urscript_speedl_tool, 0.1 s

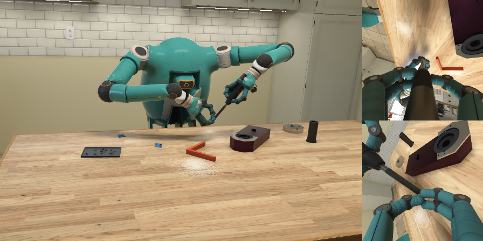R 165 438 1544, 79 57 21, -27 64 -72, 0, tips 0 -5 129, 12 5 130, -12 4 130. L 231 350 1556, -64 75 -17, 45 18 -87, 21, tips 0 20 129, 12 -18 131, -12 -17 131. Base. Camera 527, 1 28 96, 100 -4 0

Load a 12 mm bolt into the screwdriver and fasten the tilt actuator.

speedl(in_tool([0.000, 0.000, 0.000, 0.00, 0.00, 0.00]), a=5) # right
rq_move(255) # right
set_thumb([0.000, 0.000, 0.000]) # right
set_index([0.000, 0.000, 0.000]) # right
set_middle([0.000, 0.000, 0.000]) # right
speedl(in_tool([-0.016, -0.009, 0.003, -0.09, 0.23, -0.18]), a=5) # left
rq_move(243) # left
set_thumb([0.000, 0.000, 0.000]) # left
set_index([0.000, 0.000, 0.000]) # left
set_middle([0.000, 0.000, 0.000]) # left
set_base([0.000, 0.000, 0.00])
